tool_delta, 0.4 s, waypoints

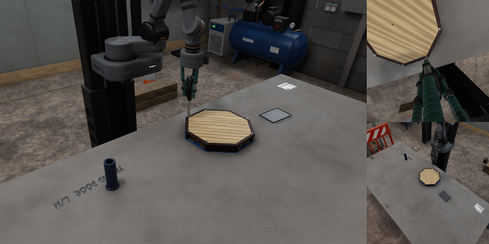R 50 548 1156, 0 100 3, -40 2 -92, 35. Base. Camera 715, 2 52 85, 100 -4 0

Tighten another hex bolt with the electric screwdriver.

R501502502499500500491 B500501500
